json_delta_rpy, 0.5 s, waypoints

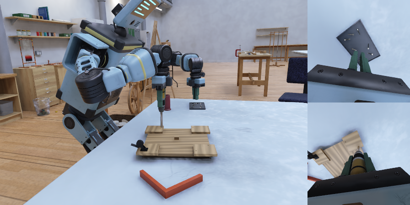R 432 -292 142, -2 0 -100, 1 100 0, 30. L 515 193 58, 1 0 -100, 79 -62 0, 9. Base. Camera 694 -1209 385, -30 92 -24, 95 30 -4

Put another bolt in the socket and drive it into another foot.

{"right": {"position": {"x": 0.0, "y": -0.1, "z": -4.4}, "rotation": {"roll": 0.2, "pitch": -0.1, "yaw": 0.0}, "grip": 0.00}, "left": {"position": {"x": 21.2, "y": 34.6, "z": -1.5}, "rotation": {"roll": -0.1, "pitch": 0.0, "yaw": 36.1}, "grip": 0.09}, "base": {"forward": 0.0, "left": -0.1, "turn_left": 0.0}}
